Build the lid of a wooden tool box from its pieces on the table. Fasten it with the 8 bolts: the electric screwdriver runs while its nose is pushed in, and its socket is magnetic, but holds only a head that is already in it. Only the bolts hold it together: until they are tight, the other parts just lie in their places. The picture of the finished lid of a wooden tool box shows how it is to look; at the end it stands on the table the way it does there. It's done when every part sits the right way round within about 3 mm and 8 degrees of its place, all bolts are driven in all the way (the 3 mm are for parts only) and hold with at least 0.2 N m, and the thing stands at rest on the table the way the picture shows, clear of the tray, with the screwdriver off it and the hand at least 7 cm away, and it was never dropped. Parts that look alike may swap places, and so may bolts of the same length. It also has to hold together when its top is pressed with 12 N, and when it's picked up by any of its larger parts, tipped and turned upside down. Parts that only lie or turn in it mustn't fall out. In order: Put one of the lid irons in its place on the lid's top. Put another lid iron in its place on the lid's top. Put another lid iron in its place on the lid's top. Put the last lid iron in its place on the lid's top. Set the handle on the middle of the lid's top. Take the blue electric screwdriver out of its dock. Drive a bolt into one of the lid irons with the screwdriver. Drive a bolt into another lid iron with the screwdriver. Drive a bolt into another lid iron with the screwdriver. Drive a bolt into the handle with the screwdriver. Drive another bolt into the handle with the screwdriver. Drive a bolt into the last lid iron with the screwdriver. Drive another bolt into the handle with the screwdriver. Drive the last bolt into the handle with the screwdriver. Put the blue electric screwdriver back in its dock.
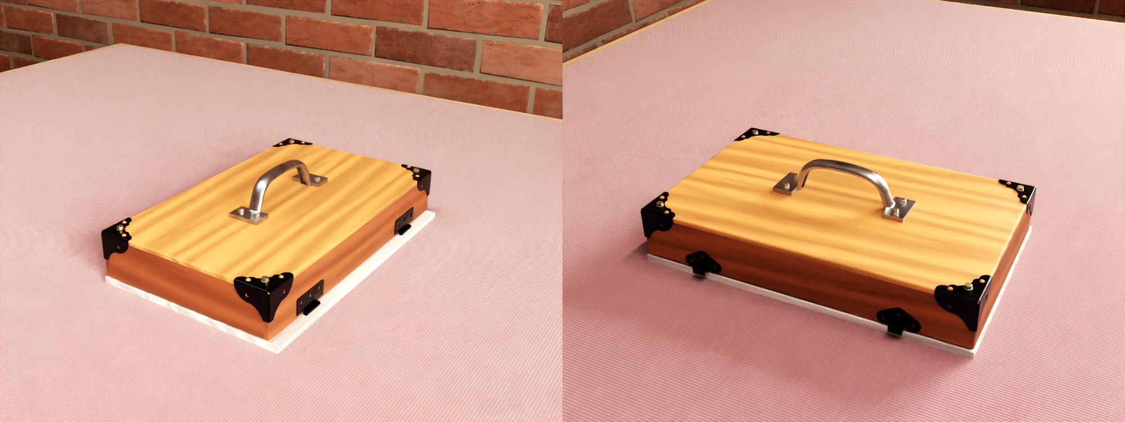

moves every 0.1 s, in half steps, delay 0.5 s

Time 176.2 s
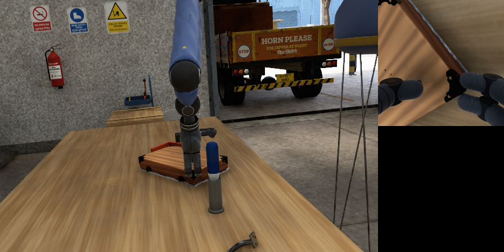C513 R495602523500591541500541409045t500466659i515533661m485533660e507447564

R504464493
R503474495
hold
hold
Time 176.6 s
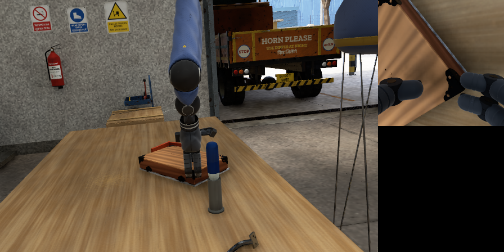C513 R495600522500591541500541409045t500466659i515533661m485533660e507446564

R502498500
hold
hold
hold
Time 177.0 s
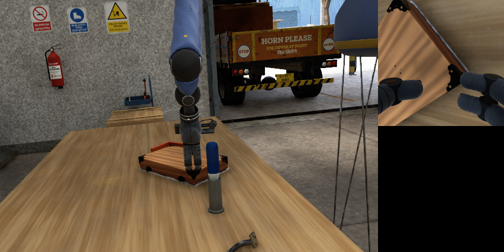C513 R495593521500591540500540409045t500466659i515533661m485533660e507441564

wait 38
Rt500494506i500506506m500507506
Rt500478516i500524516m500525516
Rt500461519i500544518m500545518
Rt500454512i500549511m500549511
Rt500468504
Rt500480498
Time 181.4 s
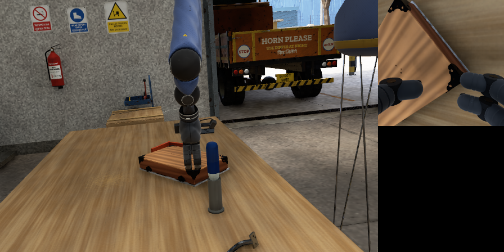C513 R495593521500591541500541409045t500466659i515533661m485533660e507441564

Rt500491498i500504499m500504499
hold
hold
hold
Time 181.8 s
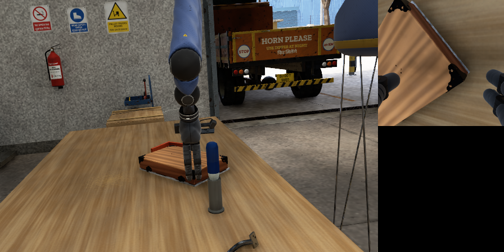C513 R495593521500591541500541409137t500422679i515582680m485582679e507441564

hold
hold
hold
hold
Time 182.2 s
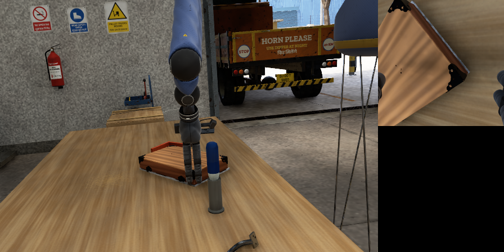C513 R495593521500591541500541409152t500408677i515590678m485590678e507441564

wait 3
R501492498
R503482497
R504466493t500502501i500498501m500498501
R506450488498498499500t500511504i500491503m500491503
R506436482495494497500t500519506i500485505m500485505
R507426478495490497500t500527507i500479506m500478506e499450506
R507420470495488497500t500518503i500486503m500486503
R509420461495488495500t500516502i500487502m500487502
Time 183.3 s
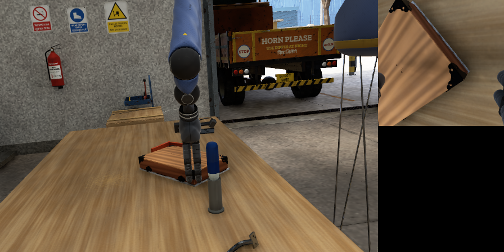C513 R495592521500591541500541409152t500408677i515590678m485590678e507440564

R513426458496488493500t500504499i500496499m500496499
R512426452494488493500t500509499i500492500m500492500e506454488
R514432447495486495500t500503497i500497498m500496498e510444473
R517436443495486495500t500512497i500490498m500490498e515434460
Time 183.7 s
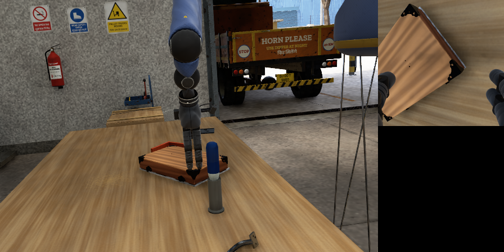C513 R496579517499593538505538408129t500426682i515577683m485577682e506431567

R518438436495488495500t500506496i500494497m500493497
R519446432495488495500t500514496i500487497m500487497e510464465
R519452432495486495500t500509496i500490497m500490497
R518456426493486496500t500517495i500483496m500483496
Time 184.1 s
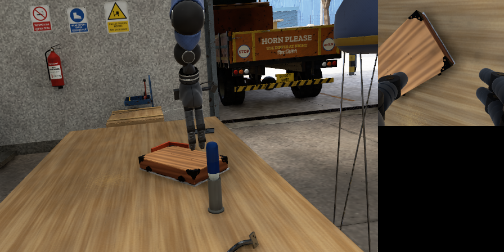C513 R497563508500594534515533407103t500440683i515565684m485565683e507419567

R520466426493488496500t500520494i500478495m500479495e511488458
R519470422493486496500t500494500i500499499m500500499
R520476419493486496500m500507501
R524482418493486496500
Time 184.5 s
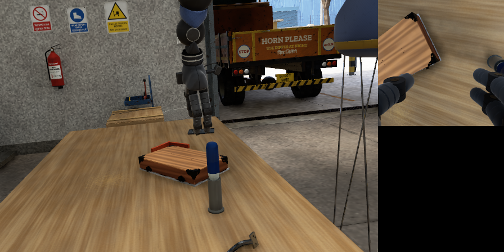C513 R501551495499595530525529408081t500451679i515554681m485554681e510407559

R524488416493486497500e514504443
R522494417493486497500
R524500418493486497500i500501500
R524506418493486497500e517518443
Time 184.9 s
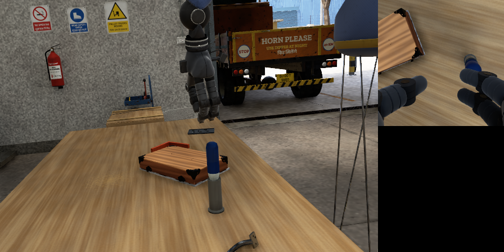C513 R504544479500597525536523410044t500469674i515535676m485535676e512403550

R522510417492486500500
R522516417492486500500
R521522421491486498500
R519530424493486497500e519532442
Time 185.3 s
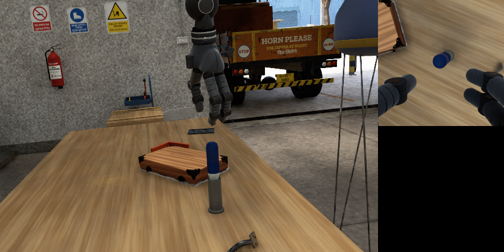C513 R509541461500598520546518413069t500453677i515545678m485545678e515403538

R518538428494486499500
R519544432492486500500
R518554436492486500500
R515556441492486500500
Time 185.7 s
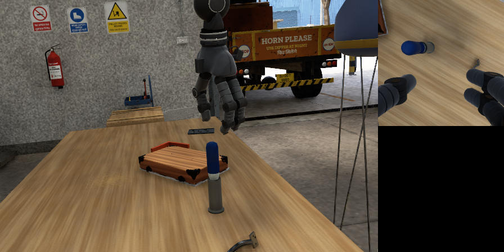C513 R513544443500599516555513418069t500453677i515545678m485545678e519407526

R516560447492486500500e519550459
R513564452492486500500
R513570458492486500500
R512576464492486502500e510578481
